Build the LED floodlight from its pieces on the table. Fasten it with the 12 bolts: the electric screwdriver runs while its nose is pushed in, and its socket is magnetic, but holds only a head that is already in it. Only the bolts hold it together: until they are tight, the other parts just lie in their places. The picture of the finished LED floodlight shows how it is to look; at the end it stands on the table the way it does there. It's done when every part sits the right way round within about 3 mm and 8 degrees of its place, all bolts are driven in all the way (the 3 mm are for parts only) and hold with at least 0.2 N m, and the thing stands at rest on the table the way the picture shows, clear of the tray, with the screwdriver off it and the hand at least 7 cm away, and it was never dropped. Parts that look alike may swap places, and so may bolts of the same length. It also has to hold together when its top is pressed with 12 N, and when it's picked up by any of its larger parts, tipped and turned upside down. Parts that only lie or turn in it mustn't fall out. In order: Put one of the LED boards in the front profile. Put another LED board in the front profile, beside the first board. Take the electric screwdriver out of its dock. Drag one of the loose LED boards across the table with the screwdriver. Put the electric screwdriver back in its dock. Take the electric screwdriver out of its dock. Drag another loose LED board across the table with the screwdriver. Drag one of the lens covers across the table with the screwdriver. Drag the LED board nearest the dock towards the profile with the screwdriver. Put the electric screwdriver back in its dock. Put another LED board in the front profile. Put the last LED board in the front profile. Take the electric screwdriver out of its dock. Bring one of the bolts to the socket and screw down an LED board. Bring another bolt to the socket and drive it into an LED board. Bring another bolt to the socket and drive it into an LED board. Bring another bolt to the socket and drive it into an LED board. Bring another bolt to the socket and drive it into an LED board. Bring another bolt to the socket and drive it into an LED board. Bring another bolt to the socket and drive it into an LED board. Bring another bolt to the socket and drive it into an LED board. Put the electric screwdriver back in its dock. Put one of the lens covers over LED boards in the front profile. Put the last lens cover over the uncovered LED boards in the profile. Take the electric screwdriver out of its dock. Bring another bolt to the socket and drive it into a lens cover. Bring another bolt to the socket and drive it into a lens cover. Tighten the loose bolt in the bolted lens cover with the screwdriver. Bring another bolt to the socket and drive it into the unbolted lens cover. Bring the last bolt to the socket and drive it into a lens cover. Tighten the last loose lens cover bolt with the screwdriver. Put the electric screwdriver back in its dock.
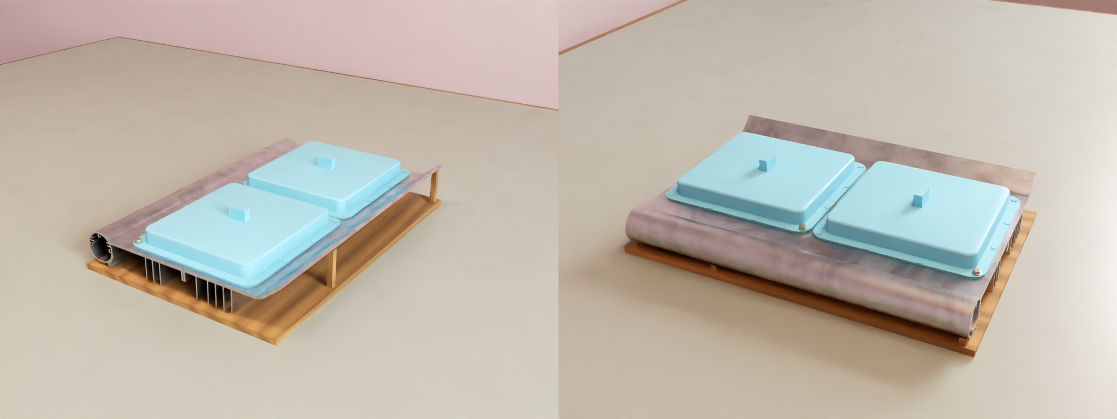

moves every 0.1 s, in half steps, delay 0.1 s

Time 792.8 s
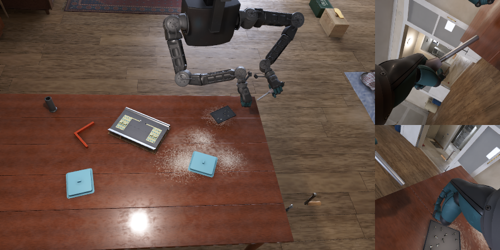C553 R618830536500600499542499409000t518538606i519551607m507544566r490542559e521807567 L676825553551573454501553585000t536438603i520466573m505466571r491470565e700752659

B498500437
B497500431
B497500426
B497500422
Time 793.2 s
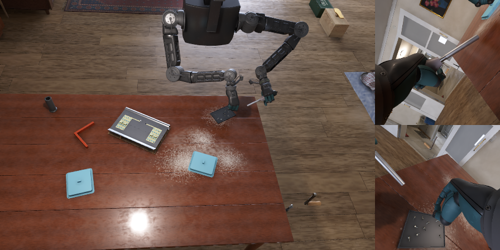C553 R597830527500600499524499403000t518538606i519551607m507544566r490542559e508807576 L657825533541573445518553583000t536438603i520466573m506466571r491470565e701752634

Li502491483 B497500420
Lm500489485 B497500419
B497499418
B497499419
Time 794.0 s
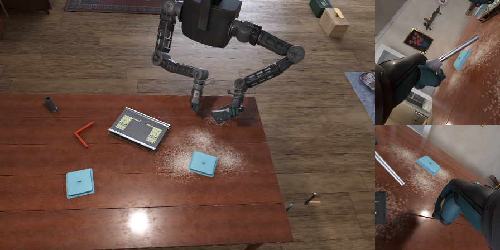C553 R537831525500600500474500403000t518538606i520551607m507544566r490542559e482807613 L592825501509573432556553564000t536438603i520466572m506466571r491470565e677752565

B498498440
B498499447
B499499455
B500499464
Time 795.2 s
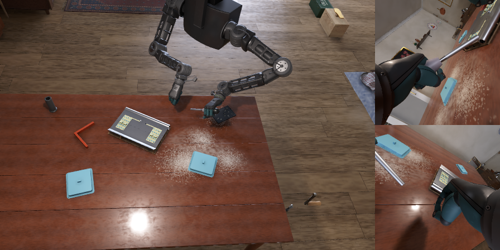C553 R511831534500600500454500411000t518538606i520551607m507544566r490542559e477807631 L560825498494573432568553550000t536437603i519466572m505466571r491470565e657752542

Li502490484m500489484
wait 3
L500500500500500500500m501489485
hold
Li503490484
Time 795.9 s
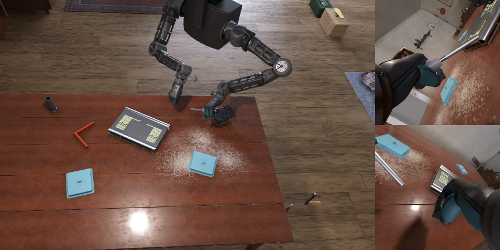C553 R511831534500600500454500411000t518538606i520551607m507544566r490542559e476807631 L560825498494572431568553550000t536438603i520466572m506466571r491470565e656752542

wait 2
R503500496497500499500
R508500493494498497500
R513524491489496488500
R517556489484494479500
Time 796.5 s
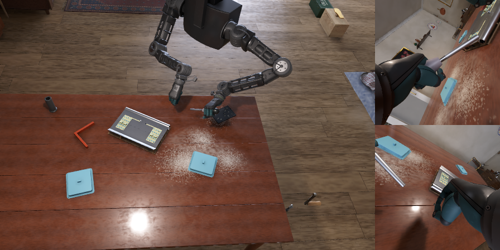C553 R512831533502600496455498411000t518538606i520551607m507544566r490542559e477809633 L560825498494572431568553550000t536438603i520466572m506466571r491470565e656752542

R507580496486498474500
R495586507489502472500 Lm500489484
R489576508494504476500
R490560507497502486500e495512528
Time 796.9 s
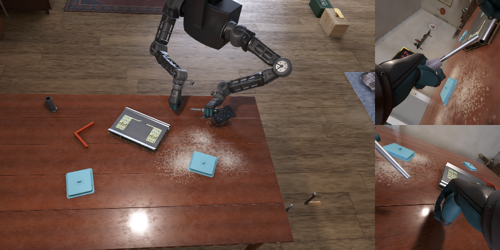C553 R514845532518598488455498411000t518538606i520551607m507544566r490542559e477814641 L560825498494572431568553550000t536438603i520466572m506466571r491470565e656752542

R495538503499502494500 Li502490484
R497526499
R500514500500500500500t500501500i500499500
Rt500499500i500501500 Lr498487488
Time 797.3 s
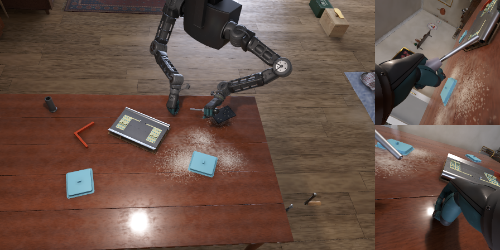C553 R513855533525596487454500411000t518538606i520551607m507544566r490542559e477816646 L560825498494572431568553550000t536438603i520466572m506466571r491470565e656752542

Rt500497500i500503500
Rt500495501i499505500
Rt500497500i499508500m500500504r500499503
Rm500500506r500499505
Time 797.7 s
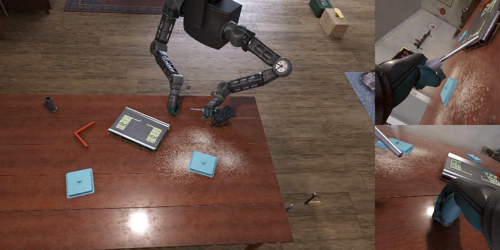C553 R513856533524596487454500411000t518536606i519554607m507544566r490542559e477816646 L560825498494572431568553550000t536438603i520466572m506466571r491470565e656752542

Rr500499505
Rm500499503r500499504
Rm500500502 L493510504m499489485
Rt499499501m500500502 L482528510
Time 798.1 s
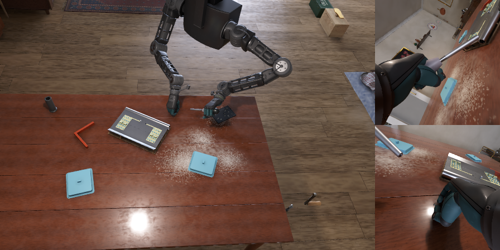C553 R513856533524596487454500411002t518534606i519560607m507543573r490540565e477816646 L559825498494572431568553550000t536438603i520466572m506466571r491470565e656753541

R496500500502500504500 L467550518r499487489
R492500502505500509500 L456566524
R491498505510500518500 L453568526
R490498507513500525500 L456562524m500489485
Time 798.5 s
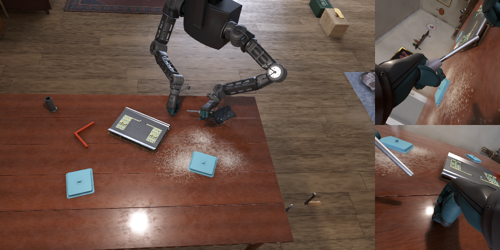C553 R512856533522597489454500411003t517533606i518560607m507543574r490540566e477816645 L553835502494572431568553550000t536437603i520466572m505466571r491470565e647759534

R495498507514500526500 L467546518
R496498505514500526500t500504500i500497501 L477530512
R496498502510500518500t500505500i500496501 L483520507m501489485
Ri500495500 L485516506502500499500e475510491
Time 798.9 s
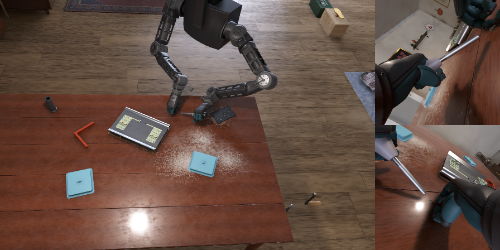C553 R510855535501600499454500411001t517535607i518559608m507543574r490540566e479813639 L545846506494572431568553550000t536437603i520466572m505466571r491470565e634769529

R498502501i500494500 L489512506
Rt500501500i501495500 L493508504
R501504502t500501500 L498504501
R501504502t500503500
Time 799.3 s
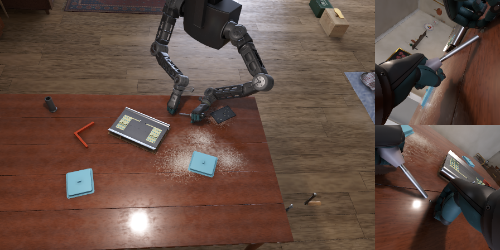C553 R510855536500600500454500411000t517539607i519552608m507543574r490540566e479813639 L543849507494572431568553550000t536437603i520466572m506466571r491470565e631770528

R501504502t500504500
Rt500501499i500497499
Rt501503498i501496498m500500497r500501498 Lr499486489
Rr500500497
R501504502m500500497r500500497 Lm500489485
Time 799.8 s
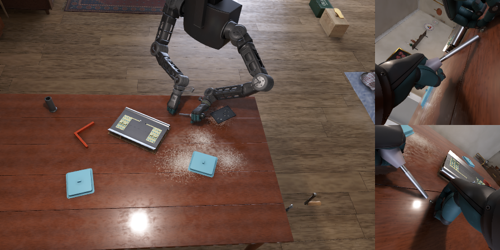C553 R510856536500600500454500411000t517540607i519551608m507543573r490540565e479813639 L543849507494573431568553550000t536437603i520466572m506466571r491470565e631770528

Rm500500497r500500497
Rm500500497r500500497
Rm500500497r500501498
Rm500501498r500501498
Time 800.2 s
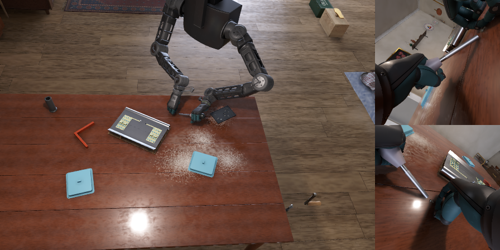C553 R509856536500600500454500411000t518540606i520551607m507543569r490540561e479813639 L543849507494572431568553550000t536438603i520466572m506466572r491469566e631770528

Rm500501498
Lm500489484r499487488
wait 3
Li501490485
hold
Lr498487488
Li502490485m500489483
hold
Lr499487487
hold
hold
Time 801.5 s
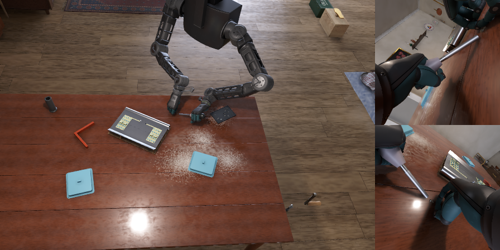C553 R509856536500600500454500411000t518540606i520551607m507544566r490541559e479813639 L543849507494573431568553550000t536437603i519466572m505466572r491469566e631770528

hold
hold
hold
hold
hold
hold
hold
Li502490486
hold
hold
hold
hold
hold
hold
Lr499487487
hold
hold
Lm500489483
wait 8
Rt501505497i500495497m500500501 L501500502502498499500
R504502498t501511493i501489493 L507498512501492497500
R503500496t503518488i503483488m499500500 L510498522501488497500
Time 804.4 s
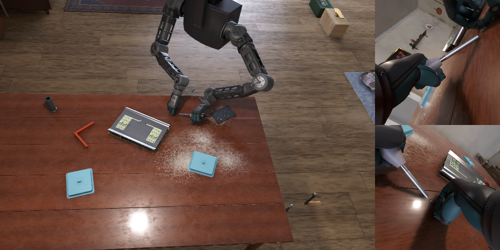C553 R510856536500600500454500411000t518540606i520551607m507544567r490541559e479813639 L544849507495573432568553551000t536437603i519466572m505466571r491470565e631770528

R503498496t503520485i504481485m500500498r500501499 L503500519i502489486
R504498495t504521485m500500497r500501498 L498500508
R506500494 L495500503r498487488
Rm500501498r500501498 L495502503
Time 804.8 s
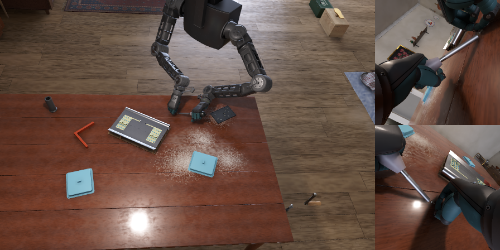C553 R511856535500600500454500411000t517541606i520550607m506544564r490542557e480813638 L544849510499573432566552554000t536437603i519466572m505466571r491470565e630772528

R502502499
L499502503499498498500
hold
R500504500 L498500501499500498500
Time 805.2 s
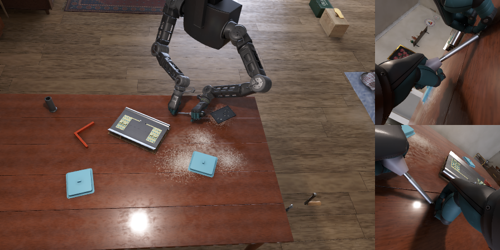C553 R511856534500600500454500411000t517541606i520550607m506545563r490543556e480813638 L544849511499573432565552555000t536437603i519466572m505466571r491469566e629772528

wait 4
Lr499488487
hold
hold
L500502500
L498502501
Lm501488485
L496502502
L496502500
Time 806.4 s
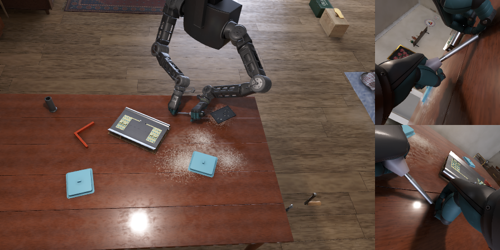C553 R511856534500600500454500411000t517541606i520550607m506545563r490543556e480813638 L543849511499573432565552555000t536437603i519465572m506467571r491469566e629773528

L496500500
L496500502m500488485
L495500503
L495498503
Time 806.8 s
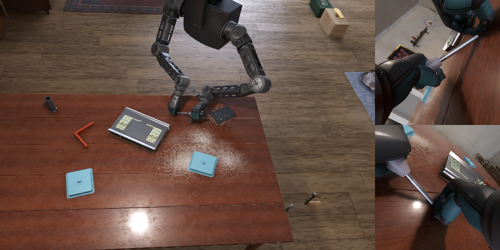C553 R511856534500600500454500411000t517541606i520550607m506545563r490543556e480813638 L542849511499573432565552555000t536437603i520465572m506467571r491469566e628773528

L496496502r499488486
L498496501
L498494501m499488486
L500498500
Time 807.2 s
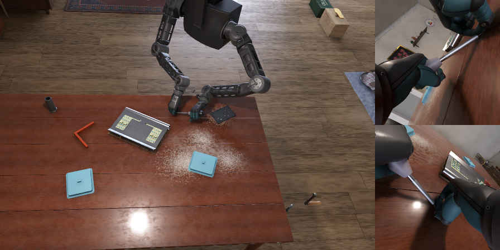C553 R511856534500600500454500411000t517541606i520550607m506545563r490543556e480813638 L542849511499573431566552555000t536437603i520465572m506467571r491469565e628773528

L504502498
L506502499
L506504499
Lm500488486
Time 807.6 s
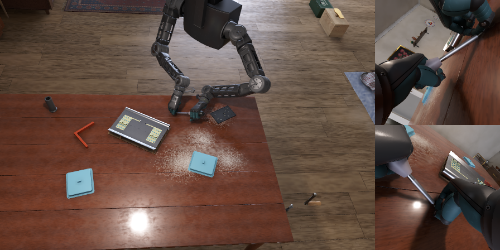C553 R511856534500600500454500411000t517541606i520550607m506545563r490543556e480813638 L542849511499573431566552554000t536437603i520465572m505467571r491469565e628773528

L501502502
L499500503
L496500502
L495500503
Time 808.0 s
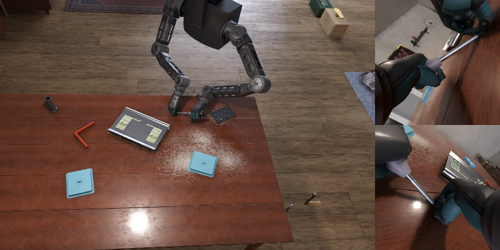C553 R511856534500600500454500411000t517541606i520550607m506545563r490543556e480813638 L542849511499573432565552555000t536437603i520465572m505467571r491470565e628773528

L496496502
hold
L498496501
L500498500
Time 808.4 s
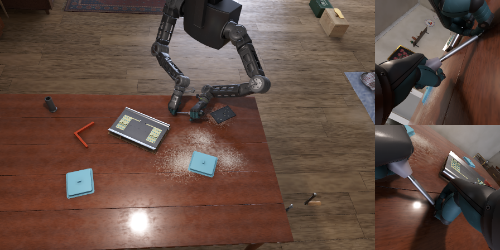C553 R511856534500600500454500411000t517541606i520550607m506545563r490543556e480813638 L542849511499573431566552555000t536437603i520465572m505467571r491469565e628773528

L501500497
L504502495
L506504494
hold
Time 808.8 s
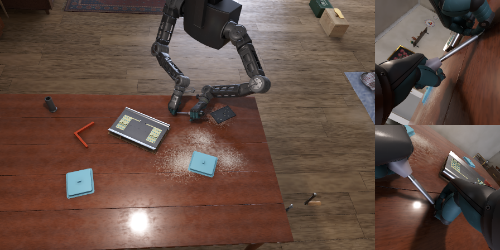C553 R511856534500600500454500411000t517541606i520550607m506545563r490543556e480813638 L542849511499573431566552554000t536437603i520465572m505467571r491470565e628773528

L500502500m500488487
L498500501
L496500502
L495498503
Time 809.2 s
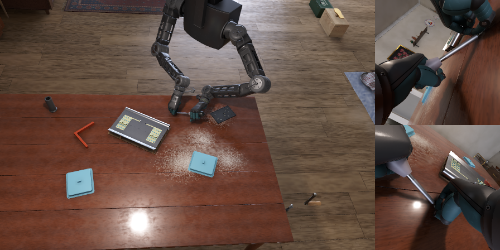C553 R511856534500600500454500411000t517541606i520550607m506545563r490543556e480813638 L542849511499573432565552555000t536437603i520465572m506466571r491469565e628773528

L495496503i503490486
L496496502
L498494501
L502492499e498492496
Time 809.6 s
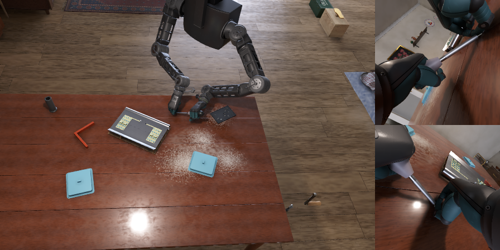C553 R511856534500600500454500411000t517541606i520550607m506545563r490543556e480813638 L541849511499573431566552554000t536437603i520465572m506466571r491469565e628774528

L507492496i502490486
L511492494
L517490493
L521486493
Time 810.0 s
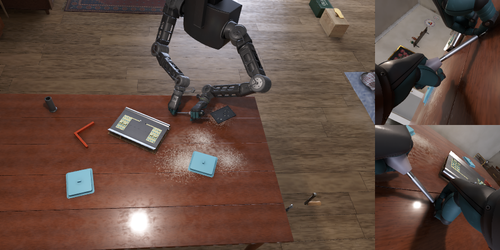C553 R511856534500600500454500411000t517541606i520550607m506545563r490543556e480813638 L543847510499572431566552554000t536437603i520465572m506466571r491469565e629772528

L523484492
L515488494
hold
Li501490485
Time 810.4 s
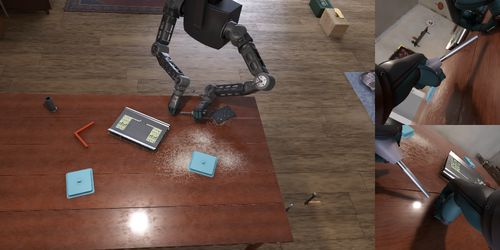C553 R511856534500600500454500411000t517541606i520550607m506545563r490543556e480813638 L547845509500572431566552554000t536437603i520465572m506466571r491469565e633769529

hold
hold
hold
hold
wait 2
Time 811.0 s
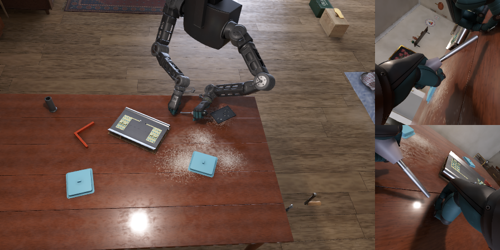C553 R511856534500600500454500411000t517541606i520550607m506545563r490543556e480813638 L547845509500572431566552554000t536437603i519465572m506466571r491469565e633769529

hold
hold
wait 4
Li502490485
hold
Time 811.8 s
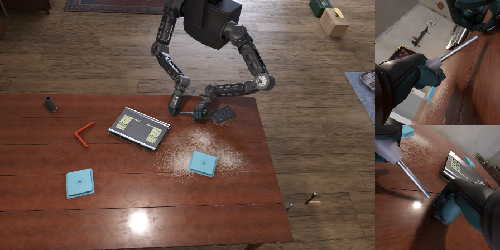C553 R511856534500600500454500411000t517541606i520550607m506545563r490543556e480813638 L547845509500572431566552554000t536437603i519465572m506466571r491469565e633769529

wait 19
L500500500
R495502503 L497506499502504499500r498487487
R489502506 L494514497502506499500
R489504506 L491518496500508500500
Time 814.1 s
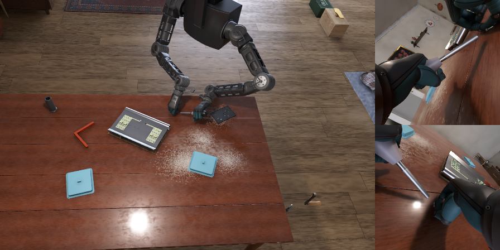C553 R510856535500600500454500411000t517541606i520550607m506545563r490543556e480813638 L546846509499573431567552553000t536437603i519465572m505466571r491469565e633769529

L489518497501508502500
L494510497
L497502499
hold
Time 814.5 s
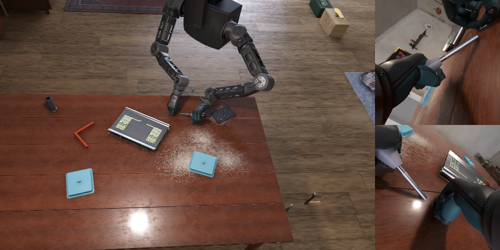C553 R510856535500600500454500411000t517541606i520550607m506545563r490543556e479813639 L545849508495573432569552551000t536437603i519465572m505466571r491469565e632770529

hold
Lr499488487
hold
hold
hold
hold
hold
hold
hold
hold
hold
hold
Lr499488486
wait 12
Li503490486
hold
hold
hold
hold
Li502490485
hold
hold
hold
hold
hold
hold
Li501490485
Lm499488486
hold
hold
hold
hold
hold
hold
R496496502 L506492494
R494488506 L517480486m500488487
R495486503i504482485 L525472479499502498500i502490486
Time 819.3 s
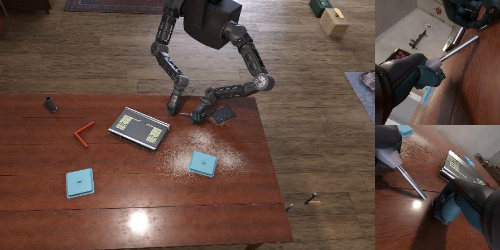C553 R509856535500600500454500411000t517541606i520550607m506545563r490543556e479813639 L545848507495573432569552551000t536437603i519466572m505466571r491469565e633770529

R497492499 L528470476
L519478481502500499500
hold
hold
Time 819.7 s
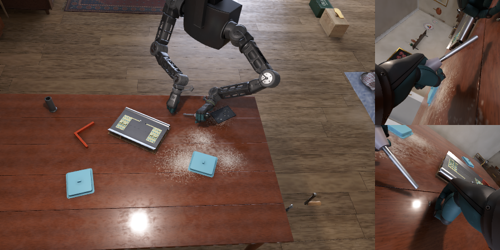C553 R509854536500600500454500411000t517541606i520550607m506545563r490543556e478813639 L550843503496573432569551550000t536437603i519465572m505466571r491469565e640764531

hold
Lm501488486
L502498499
R500500500
hold
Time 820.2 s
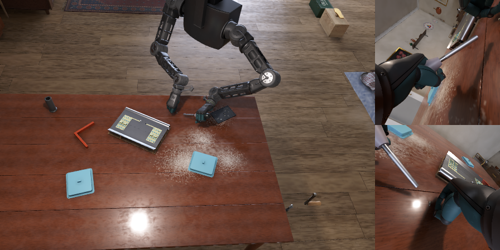C553 R508854536500600500454500411000t517541606i520550607m506545563r490543556e478813639 L550843503496573432569551550000t536437603i519465572m506466571r491469565e640764531

R500488500500498500500
R503474501502494499500t504520486i504482486m500500499r500500499e488492491
R509466500510476497500t503518488i503484488 Lm500488487
R515470503521454493500t504520486i504483486
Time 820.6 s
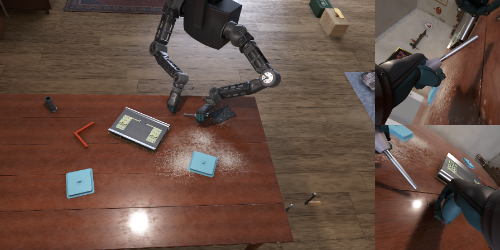C553 R509850536501600502457502410000t517541606i520550607m506545562r490543555e477812639 L550843503496573432569551550000t536437603i519465572m506466571r491469565e640764531

R518478504523438488500t503516489i503487489m500499502r500499502
R515488503520432482500t501508495i501495496m500498507r500498506
R509498500513430477500t500495500i499508500m500497508r500498506 Lm499488486
R503500494505432472500t500497501i499505501m500500505r500499506
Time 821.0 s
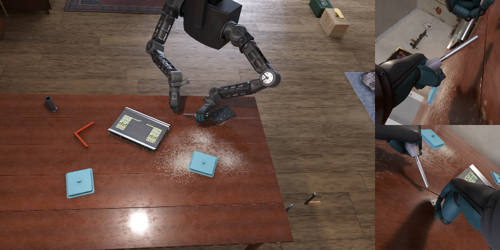C553 R513846537505598518503518402000t517541606i520551607m506543567r490541559e471807635 L550843503496573432569551550000t536437603i519465572m506466571r491469565e641764531

R490502482494438467500t500493501i498508501m500500503r500499506
R481506469484444466500i499505501m500500502
R478516471483462473500m500500502
R484524479486482483500i500501500m500500502
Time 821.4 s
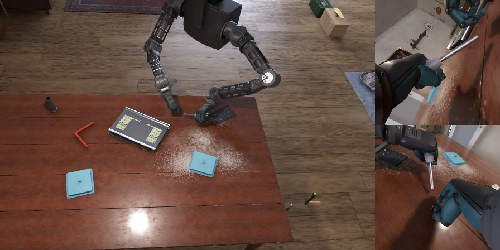C553 R511847533519597518548507412002t517535606i518560608m507543572r490540566e468804632 L550843503496573432569551550000t536437603i519465572m505466571r491469565e641764531

R493522490493494490500m500500502
Rm500501502
hold
Lm500488487
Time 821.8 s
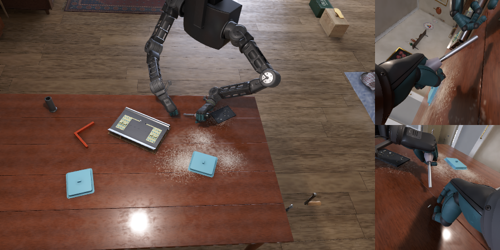C553 R510850531524596514552500415003t517534607i518560608m507543574r490540566e469804632 L550843503496573432569551550000t536437603i519465572m505466571r491469565e641764531

hold
Li502490485
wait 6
Lm501488486
Lr500488486
hold
hold
Lr499488486
hold
Lm499488487
hold
hold
Lr498488486
hold
hold
R503500501498494501500
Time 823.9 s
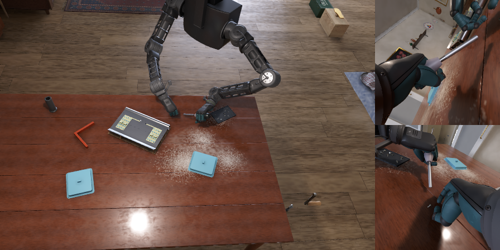C553 R510850531524596514552500415003t517534607i518560608m507544574r490540566e469804632 L550843503496573432569551550000t536437603i520465572m505466571r491470565e641764531

R509504504498474501500
R515510508500454500500
R520510507500442500500e514458447
R520510507500442500500e510446442 Lr499488487
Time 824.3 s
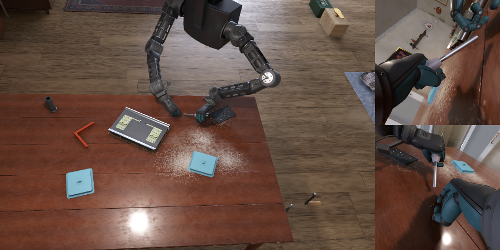C553 R512852533520596519571499429003t517534607i518560608m507544574r490540566e472799625 L550843503496573432569551550000t536437603i520466572m505466571r491470565e640764531

R512510505500456500500e510454451
R506514503500474500500e511470467
R505518502501488502500
R502518499
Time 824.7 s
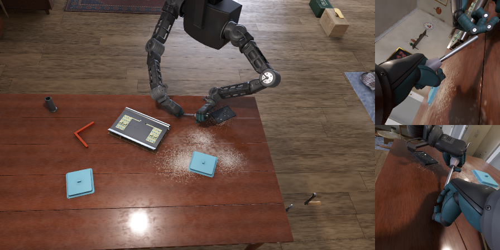C553 R514855534513596524588500452003t517534607i518560608m507544574r490540566e474792618 L550843503496573432569551550000t536437603i520466572m505466571r491469565e640764531

Re500496496
hold
Ri499502500 Lm501488486
hold
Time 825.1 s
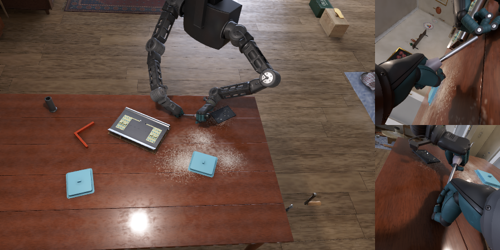C553 R514856534513596523588500453002t518534606i519559607m507544574r490540566e474792617 L551843502496573431570551550000t536437603i520465572m505466571r491469565e640764531

hold
Ri499503501
hold
hold
R504502500t498499502 Lm500488487
Rt498498502i499504502
Re498494496
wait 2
